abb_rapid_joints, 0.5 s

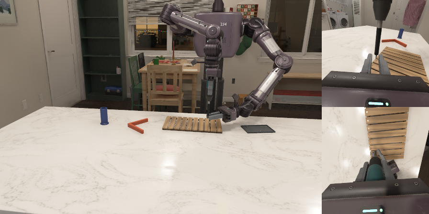R joints 105 11 -116 81 -69 17 70, 525 -37 971, 0 0 -100, -100 0 0, 33. L joints 42 32 -98 72 25 27 -123, 522 -29 836, 42 -90 -10, -91 -42 0, 16. Torso joints 778. Base. Camera 1772 -85 1273, -94 -15 -30, -16 99 0
T_ROB_R: MoveAbsJ [104.6,10.7,-116.1,81.1,-69.1,17.3,70.4], vmax, fine, tool0;
T_ROB_R: g_MoveTo 33.1;
T_ROB_L: MoveAbsJ [42.5,32.1,-97.8,71.5,24.6,27.1,-123.5], vmax, fine, tool0;
T_ROB_L: g_MoveTo 16.4;
Set_torso [777.7];
Set_base [0.0,0.0,0.0];

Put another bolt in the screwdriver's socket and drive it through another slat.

T_ROB_R: MoveAbsJ [105.0,10.6,-115.9,81.1,-69.5,17.6,70.4], vmax, fine, tool0;
T_ROB_R: g_MoveTo 0.0;
T_ROB_L: MoveAbsJ [42.8,34.7,-98.4,74.1,24.3,26.6,-123.7], vmax, fine, tool0;
T_ROB_L: g_MoveTo 12.4;
Set_base [0.0,-0.2,0.0];
